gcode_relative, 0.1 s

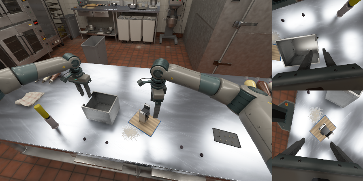R 569 -22 216, -1 -1 -100, 98 17 -1, 114. L 636 438 178, 1 0 -100, 11 99 0, 44. Camera 138 15 751, 71 11 -69, 15 -99 0

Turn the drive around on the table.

T1 G91 G1 X5.2 Y8.9 Z-4.6 A-0.2 B0.0 C-6.5 S114.0
